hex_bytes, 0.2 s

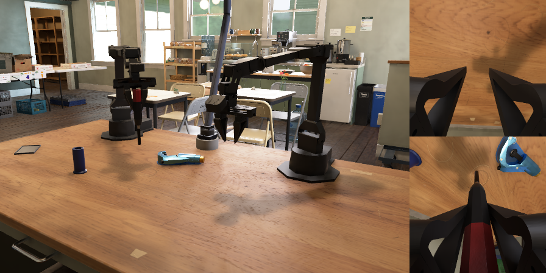R -240 221 1205, 14 92 -36, 94 0 35, 28. L 77 278 993, -1 100 0, 84 1 -54, 34. Camera 450, 0 26 96, 100 0 0

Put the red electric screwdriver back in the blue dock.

81C5F07A987381991EBC08008008008008008007DE
